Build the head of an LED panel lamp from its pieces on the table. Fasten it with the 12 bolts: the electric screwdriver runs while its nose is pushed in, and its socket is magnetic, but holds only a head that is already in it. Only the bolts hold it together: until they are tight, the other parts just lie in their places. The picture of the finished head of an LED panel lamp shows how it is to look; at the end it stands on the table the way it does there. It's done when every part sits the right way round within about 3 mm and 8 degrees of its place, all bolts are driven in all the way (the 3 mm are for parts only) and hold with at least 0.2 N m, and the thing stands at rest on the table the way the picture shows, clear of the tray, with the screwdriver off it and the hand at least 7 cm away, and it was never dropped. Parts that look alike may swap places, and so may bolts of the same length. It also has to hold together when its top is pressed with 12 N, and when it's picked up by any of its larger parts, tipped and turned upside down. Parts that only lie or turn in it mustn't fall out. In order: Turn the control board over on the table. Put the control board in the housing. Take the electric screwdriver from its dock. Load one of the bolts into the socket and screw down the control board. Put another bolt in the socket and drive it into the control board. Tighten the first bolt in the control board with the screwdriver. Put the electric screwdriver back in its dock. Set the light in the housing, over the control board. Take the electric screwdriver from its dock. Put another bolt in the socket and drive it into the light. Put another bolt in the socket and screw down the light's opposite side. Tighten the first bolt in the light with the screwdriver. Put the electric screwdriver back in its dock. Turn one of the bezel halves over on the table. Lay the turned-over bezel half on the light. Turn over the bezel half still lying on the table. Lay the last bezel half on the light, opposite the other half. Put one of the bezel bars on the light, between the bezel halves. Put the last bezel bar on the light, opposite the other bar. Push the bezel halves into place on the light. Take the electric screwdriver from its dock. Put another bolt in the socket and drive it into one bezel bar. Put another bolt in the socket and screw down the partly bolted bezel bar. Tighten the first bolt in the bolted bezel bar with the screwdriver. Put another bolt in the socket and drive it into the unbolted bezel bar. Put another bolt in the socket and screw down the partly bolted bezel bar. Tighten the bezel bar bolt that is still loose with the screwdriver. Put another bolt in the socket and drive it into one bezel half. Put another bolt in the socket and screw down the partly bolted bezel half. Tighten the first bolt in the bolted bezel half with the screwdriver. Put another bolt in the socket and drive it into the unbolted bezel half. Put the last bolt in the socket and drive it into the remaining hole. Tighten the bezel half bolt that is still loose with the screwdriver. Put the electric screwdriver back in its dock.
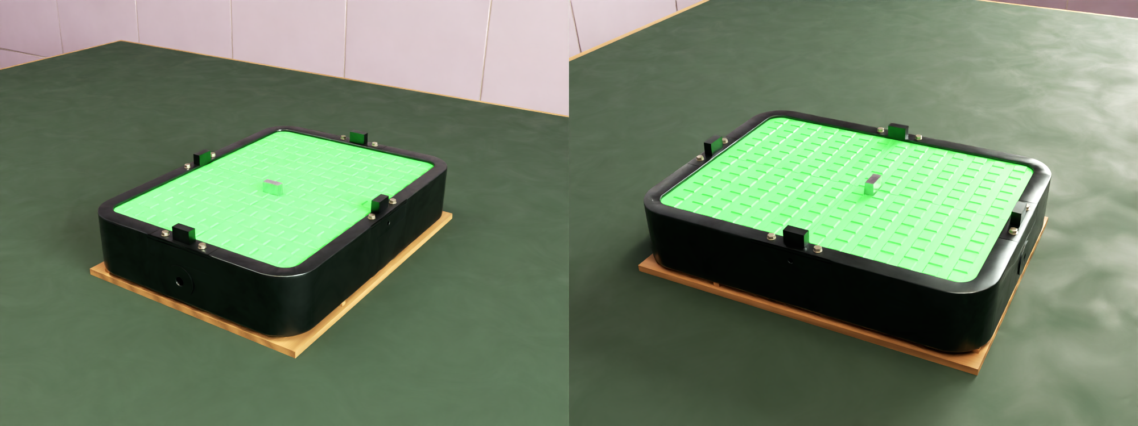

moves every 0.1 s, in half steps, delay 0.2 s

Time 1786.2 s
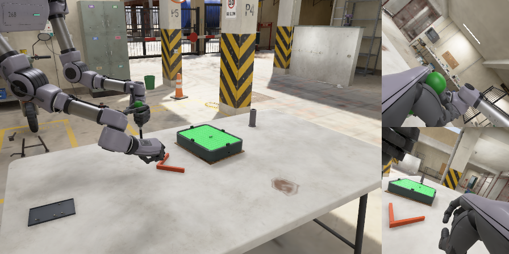C522 R462627486519591538587467537001t515535609i522559610m505544574r489540566l473538560e367550472 L437588506459500409409502541000t515478623i519472614m505457576r489461575l473464573e362559577

B528536485
B533541482
B537545481
B540549479
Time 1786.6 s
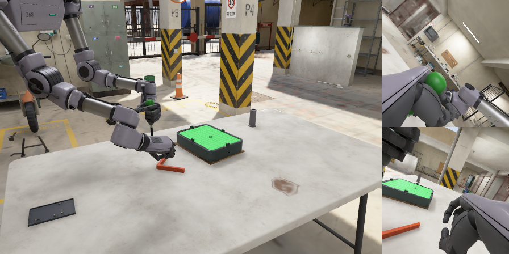C522 R474627492520591537588467533001t515535609i522559610m505544574r489540566l473538560e378550482 L449588513455500411411502545000t515478623i519472614m505457576r489461575l473464573e379559587

B542553478
B542554477
B545556476
B545555476
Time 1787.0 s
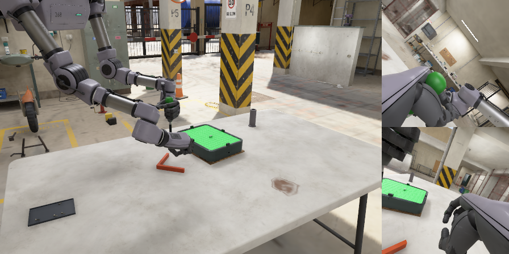C522 R492627501522591536590467527001t515535609i522559610m505544574r489540566l473538560e397550498 L468588523450500414414502550000t515478623i519472614m505457576r489461575l473464573e404559602

B546556476
B545556476
B543554477
B542552478
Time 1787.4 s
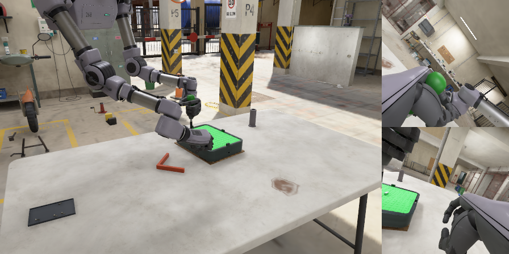C522 R513627509525590534592467521001t515535609i522559610m505544574r489540566l473538560e417550512 L491588533443500418418502557000t515478623i519472614m505457576r489461575l473464573e432559616

B539549479
B536545481
B533541482
B528535485
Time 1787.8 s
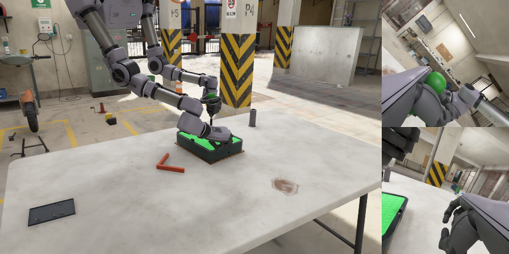C522 R533627515527591533593467515001t515535609i522559610m505544574r489540566l473538560e437550524 L512588540438500421421502562000t515478623i519472614m505457576r489461575l473464573e458559627

B524530487
B518524490
B513518493
B509511495
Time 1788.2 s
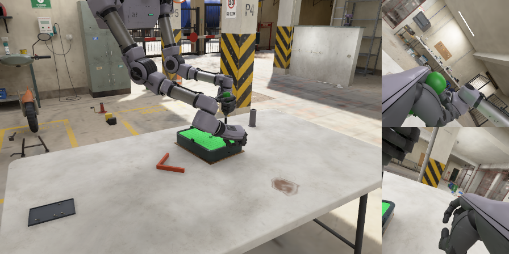C522 R546627518529590532594467511001t515535609i522559610m505544574r489540566l473538560e449550531 L527588544435500424424502565000t515478623i519472614m505457576r489461575l473464573e474559633

B504505498
hold
hold
hold
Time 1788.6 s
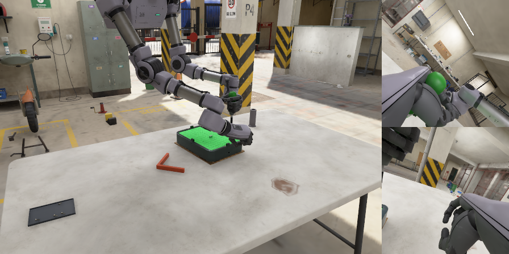C522 R550627519529591531594467510001t515535609i522559610m505544574r489540566l473538560e452550532 L531588545434500425425502566000t515478623i519472614m505457576r489461575l473464573e478559634

hold
hold
hold
hold
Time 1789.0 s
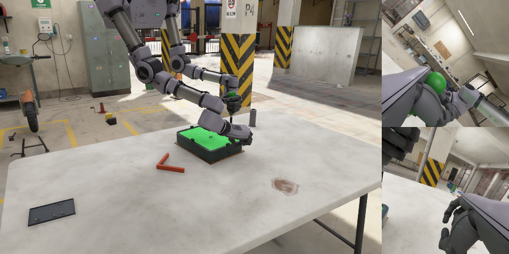C522 R549627519529591531594467510001t515535609i522559610m505544574r489540566l473538560e452550532 L530588545434500425425502566000t515478623i519472614m505457576r489461575l473464573e478559634

hold
hold
hold
Li499515486
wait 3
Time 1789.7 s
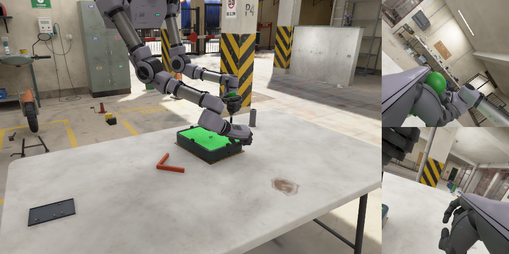C522 R549627519529591531594467510001t515535609i522559610m505544574r489540566l473538560e452550532 L530588545434500425425502566000t515478623i519472614m505457576r489461575l473464573e478559634

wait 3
Li499515487
hold
hold
Li499515487
hold
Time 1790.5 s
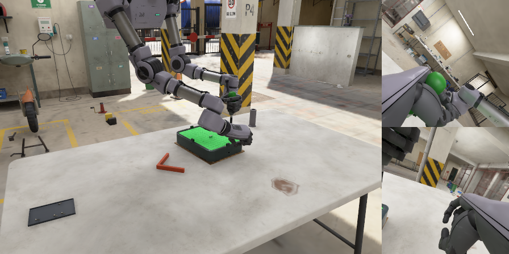C522 R549627519529591531594467510001t515535609i522559610m505544574r489540566l473538560e452550532 L530588545434500425425502566000t515478623i519472615m505457576r489461575l473464573e478559634

hold
hold
hold
hold
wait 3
